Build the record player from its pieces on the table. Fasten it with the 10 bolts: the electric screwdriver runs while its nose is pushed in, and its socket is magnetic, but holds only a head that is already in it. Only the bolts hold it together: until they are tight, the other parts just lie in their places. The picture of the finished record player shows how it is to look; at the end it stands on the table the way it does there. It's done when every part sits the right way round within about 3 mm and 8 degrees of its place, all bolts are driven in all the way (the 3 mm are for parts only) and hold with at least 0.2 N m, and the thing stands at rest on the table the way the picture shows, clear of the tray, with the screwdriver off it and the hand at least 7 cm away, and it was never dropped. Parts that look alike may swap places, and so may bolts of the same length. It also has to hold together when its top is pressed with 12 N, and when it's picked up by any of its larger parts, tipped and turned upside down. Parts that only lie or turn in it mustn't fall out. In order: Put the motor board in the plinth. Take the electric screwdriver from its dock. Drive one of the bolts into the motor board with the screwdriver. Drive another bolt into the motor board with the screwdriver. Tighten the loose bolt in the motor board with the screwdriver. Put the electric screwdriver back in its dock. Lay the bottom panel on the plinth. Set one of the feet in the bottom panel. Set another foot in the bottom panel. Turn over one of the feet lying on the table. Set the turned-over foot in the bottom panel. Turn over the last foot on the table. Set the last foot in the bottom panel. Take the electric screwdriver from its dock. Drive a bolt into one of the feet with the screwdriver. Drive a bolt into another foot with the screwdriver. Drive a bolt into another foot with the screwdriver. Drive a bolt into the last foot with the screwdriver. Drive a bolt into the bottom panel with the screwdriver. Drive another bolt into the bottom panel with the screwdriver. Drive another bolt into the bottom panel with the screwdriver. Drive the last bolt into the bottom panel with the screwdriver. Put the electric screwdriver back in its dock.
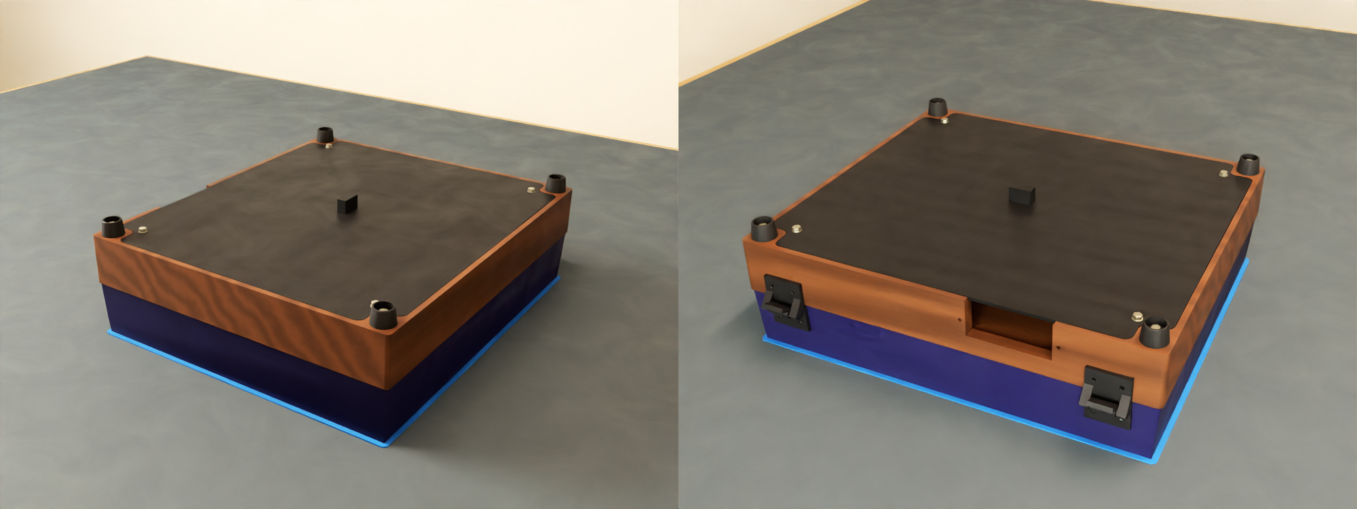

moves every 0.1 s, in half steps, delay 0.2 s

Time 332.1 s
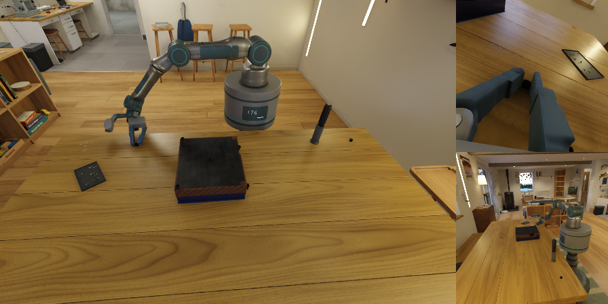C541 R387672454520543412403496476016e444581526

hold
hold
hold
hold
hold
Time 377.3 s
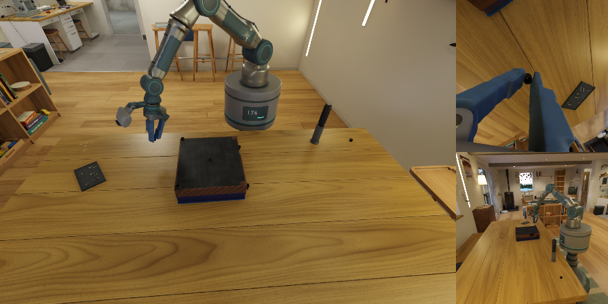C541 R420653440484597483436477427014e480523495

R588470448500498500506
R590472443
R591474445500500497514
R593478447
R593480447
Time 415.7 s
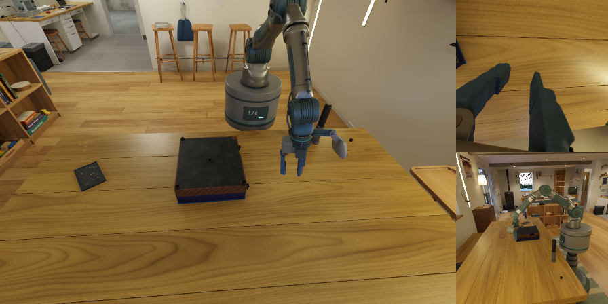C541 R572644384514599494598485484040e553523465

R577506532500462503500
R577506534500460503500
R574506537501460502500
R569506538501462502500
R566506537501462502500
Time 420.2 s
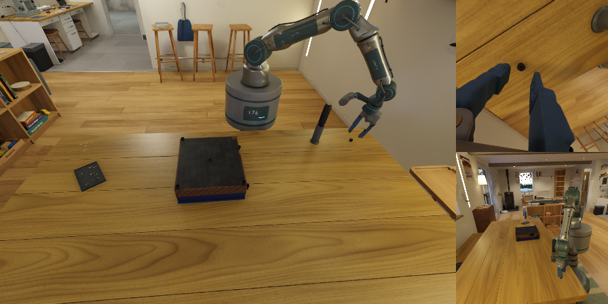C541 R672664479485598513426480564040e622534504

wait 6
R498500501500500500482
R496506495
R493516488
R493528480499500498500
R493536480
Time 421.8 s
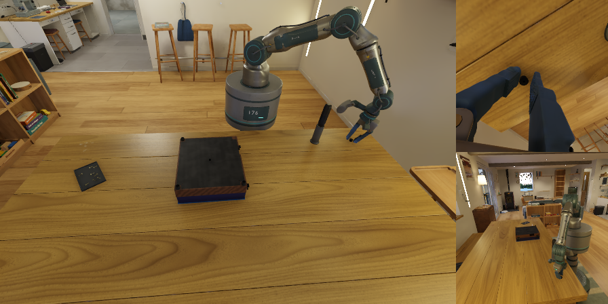C541 R671674475486598513426481565022e624541500

hold
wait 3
R498498501
R500500503
R500502503
R500504503
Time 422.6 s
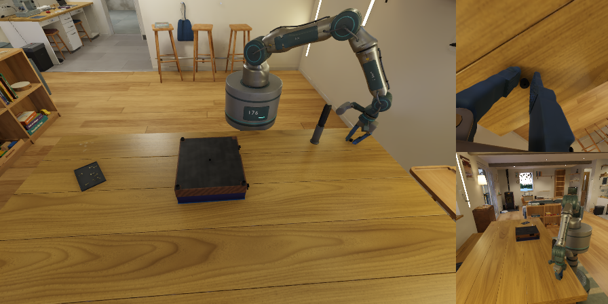C541 R671675475486598513426481565022e624542500

R498504501
R498504501
R498496501
hold
hold
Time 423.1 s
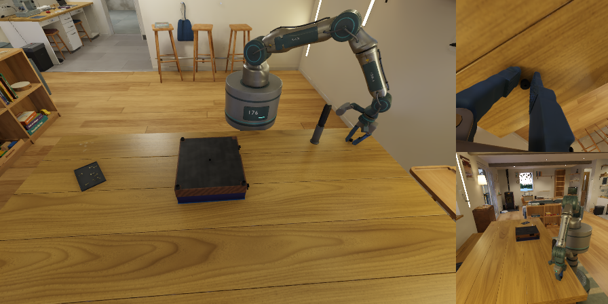C541 R671676475486598513426481565022e625543500

R497498502
hold
hold
hold
R498498501500500500490
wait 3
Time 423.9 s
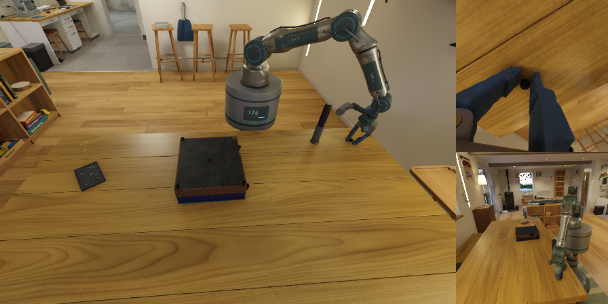C541 R671676475485598513426481565017e625543500

R500498500
hold
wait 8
R498496501497498502500
R497492500492498503500
R497488502486500508500
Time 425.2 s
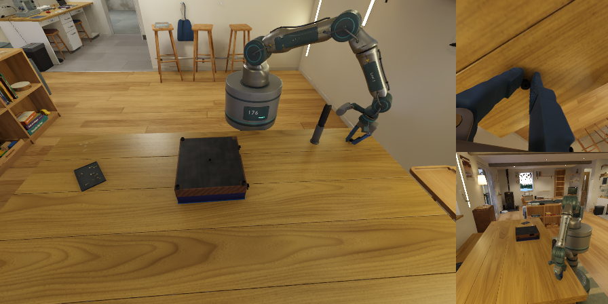C541 R672676475485598513426481565017e625543500

R497486502479500516500
R498486501473500521500
R500490500471498522500
R498492501469498522500
R496492501470498523500
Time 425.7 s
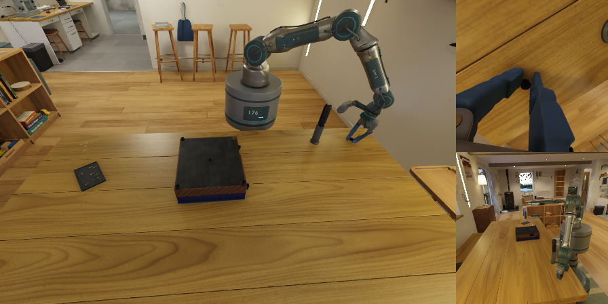C541 R671674474474596497428482567017e629544507

R498492501470498523500
R498492501470498523500
R497494502469498522500
R496492501469498522500
R497492500470498523500
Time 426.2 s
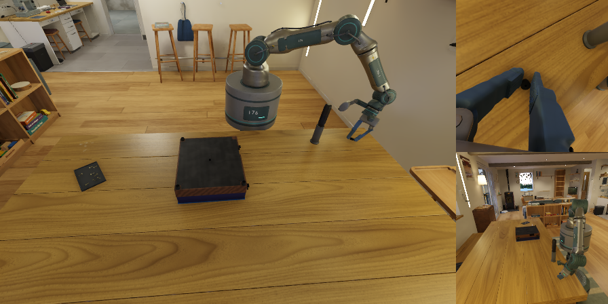C541 R671673474457587475430486570017e635550514

R498494501470498523500
R500494503470498523500
R498494504470498523500
R498496501470498523500
R498498501470496523500
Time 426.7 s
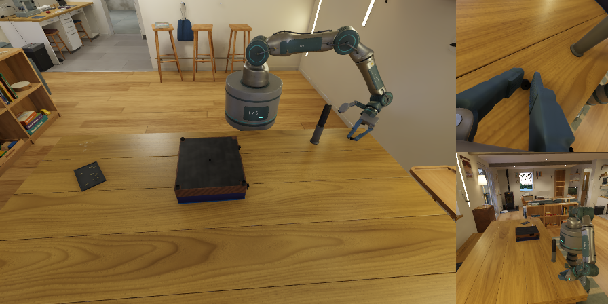C541 R671671474443567454431491572017e641563522

R498500501476496521500
R497500502482498516515
R497500502489500509505
R498498501
hold
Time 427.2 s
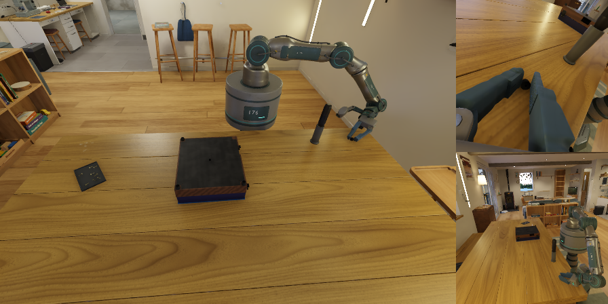C541 R672672474433544440431494572017e644581528

hold
hold
hold
hold
hold
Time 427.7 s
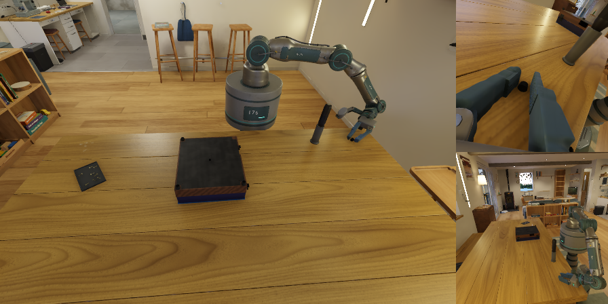C541 R672672474433542439431495572022e644583528

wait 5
R497496502500500500510
R495494504
R494492505
R494492505503500498500
R495492504510500493500
R498492501516502485500
R500490500523502480500
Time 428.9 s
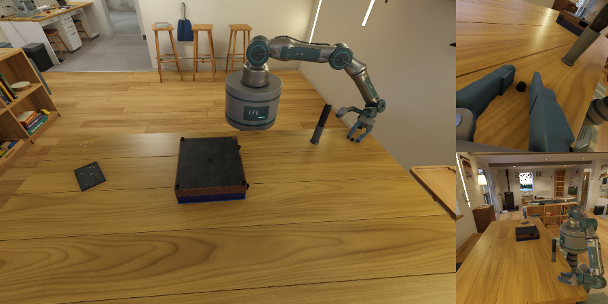C541 R671671475433544440431495572032e644579528

R498490504529502478500
R498490504530502477500
R498490504529504475500
R500492503529504475500
R500492503530502477500
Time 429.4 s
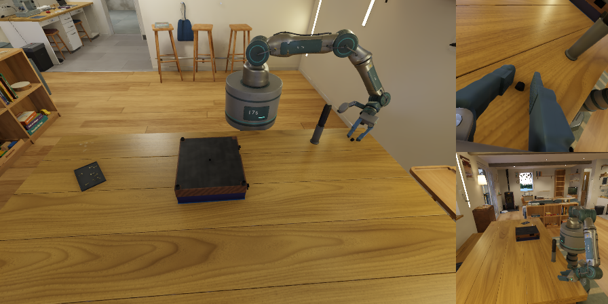C541 R671670475442566452431491572032e640560523

R500492503530502477500
R498492504530502477500
R499492506530502477500
R499492506530502477500
R501494504530502477500
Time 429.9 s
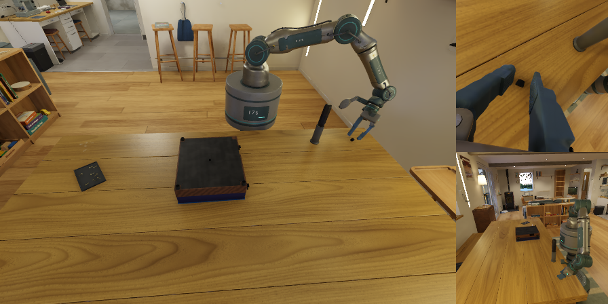C541 R671668476457586473430487570032e633545515

R501494504530502480500
R501492504530500480500
R499494506529500478500
R500492503529502478500
R500494503522502483500
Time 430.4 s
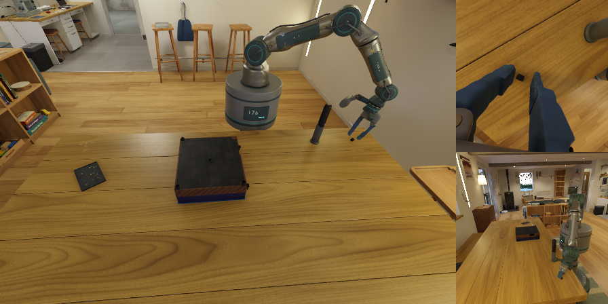C541 R672668477472596496428482567032e628539509

R501496502514500489500
R501496504508500494500
hold
R497496502
hold
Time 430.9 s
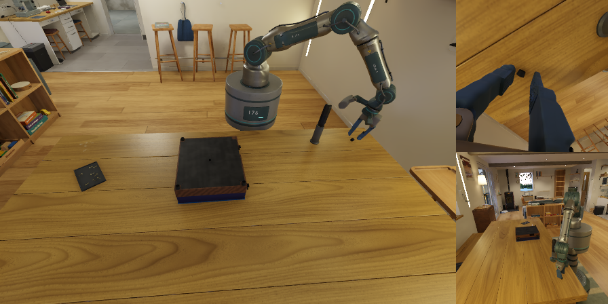C541 R673667477485598512426481564032e623536503

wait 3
R498498501
hold
R498498501499502498490
R498500501500506500500
R498504501500514500500
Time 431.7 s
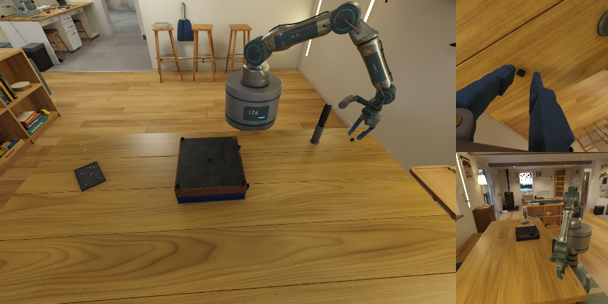C541 R673667477486598512426481565032e623536503

R500510500500524500500
R499514498500528500500
R499516496500528500500
R498516497499524498500
R497516500499516498500
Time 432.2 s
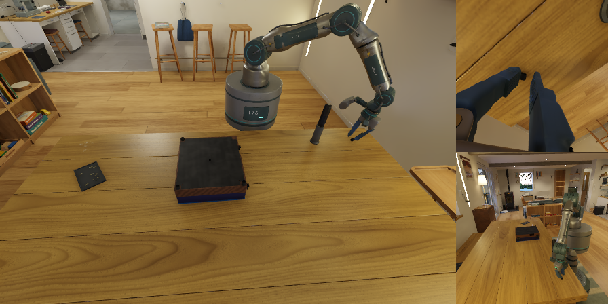C541 R673670476488598515440481578022e623539501

R497516502500508500500
R500516503
R500514503
R498510501
hold
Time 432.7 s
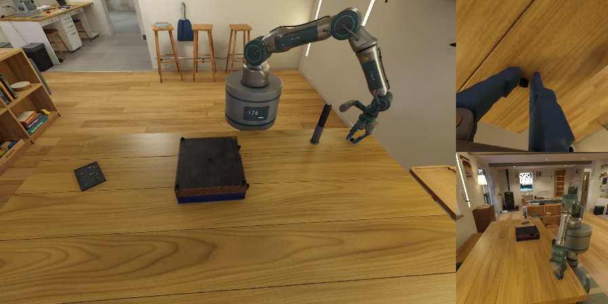C541 R673675476489598516446481582022e624542499

hold
R498498501
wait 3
R498498501500500500490
R500498500
R500500500
hold
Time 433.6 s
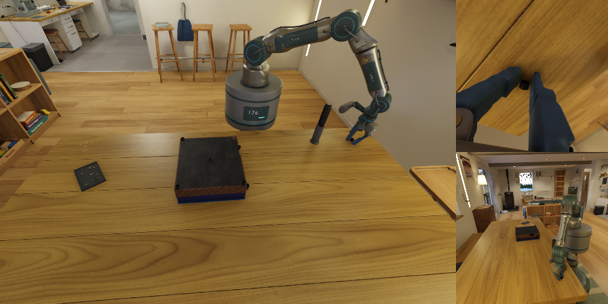C541 R673676476489598516446480582018e624542499

hold
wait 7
R499496498496500501500
R499492498494498505500
R497490500490494513500
R496488501485490519500
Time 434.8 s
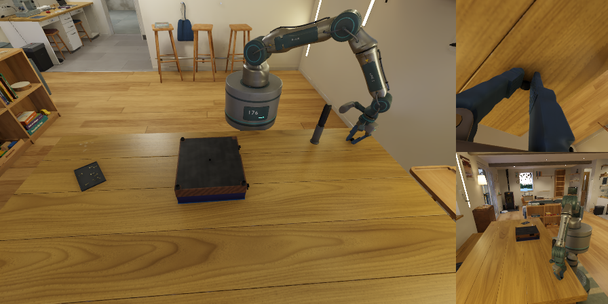C541 R673676475488598515446481582016e625543499

R496488501478486524500
R496488501475486527500
R496490498475486527500
R498492497475486527500
R498494497474484525500
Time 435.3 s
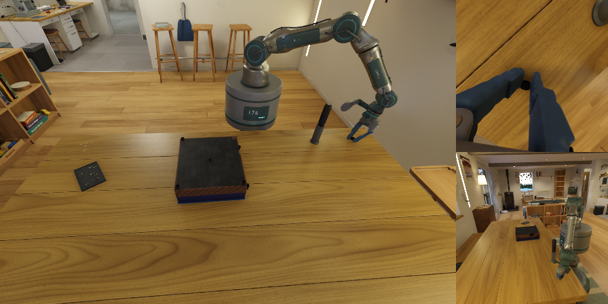C541 R672673475467594495441484579016e631546507

R497494500471484525500
R497492500473484523500
R500492500473484523500
R500492500473486523500
R500492503470490523500
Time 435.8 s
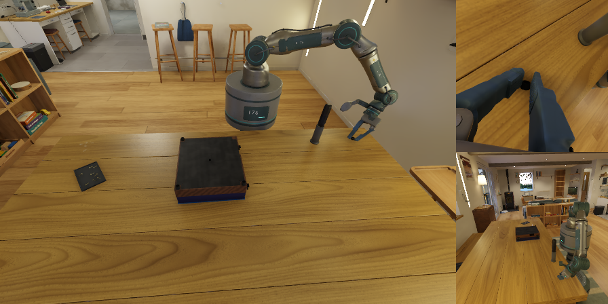C541 R673672474451581469433488573016e637555517

R500492503468494524500
R497494502468496524500
R498498501468496524500
R498500501468496524500
R500502503473498521500
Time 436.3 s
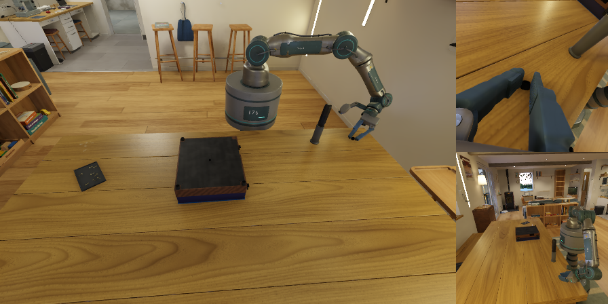C541 R673671474439561449431492572016e642567524

R497500502479498516514
R496498501487498510506
hold
hold
R497498502
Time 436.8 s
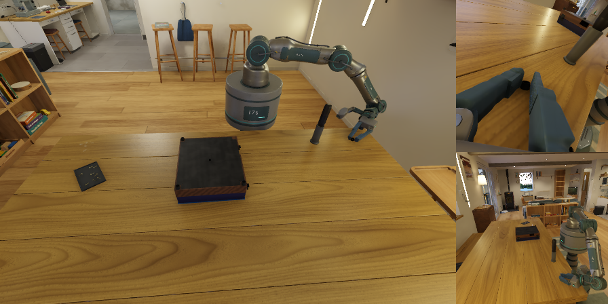C541 R673672474433541438431496572027e644584528

hold
hold
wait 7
R497496502500500500510
R495494504
R494490505502500499500
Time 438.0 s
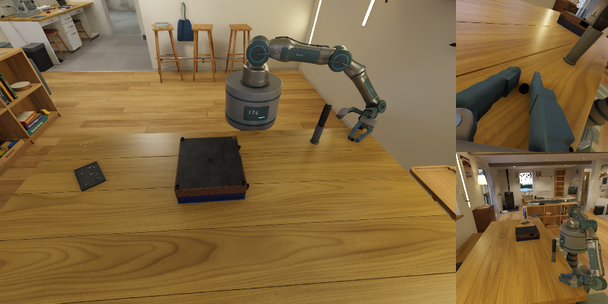C541 R673672475433541438431496572026e644584529

R495490504505502496500
R498492501511502491500
R498494501519502485500
R500492503523502480500
R498490504526502478500
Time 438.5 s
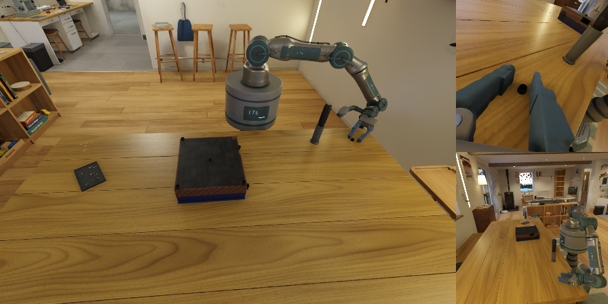C541 R673671475435549442431494572032e644577527

R498490504530502477500
R500490503530504477500
R501492504530504477500
R501494504530502477500
R498492504529502475500
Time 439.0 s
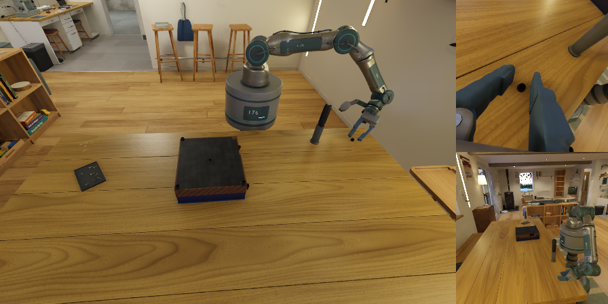C541 R673669475446573459431490572032e640558521

R498492504530502477500
R500492503530502477500
R502492503530502477500
R501492504530502477500
R501494504530502477500
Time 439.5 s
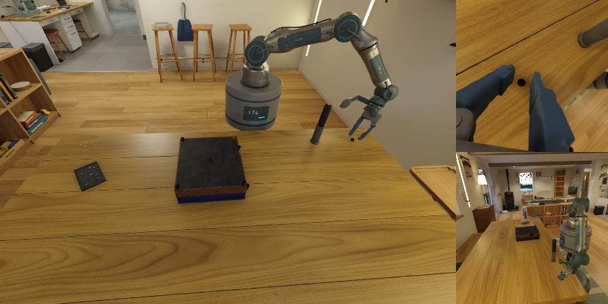C541 R673668476463591481429485569032e632544514

R501494504530502477500
R501494504529502478500
R498494504527500479500
R500494503521500484500
R500494503514500489500
